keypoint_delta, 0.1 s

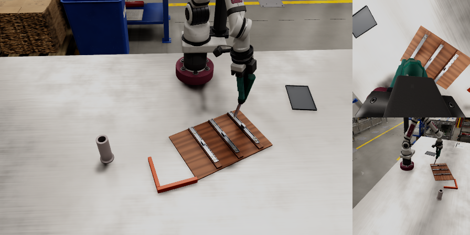R 229 666 764, 20 98 -2, -58 10 -81, 27. Camera 1591, 0 72 70, 100 0 0

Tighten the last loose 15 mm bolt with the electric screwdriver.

R503492494486503472518497516
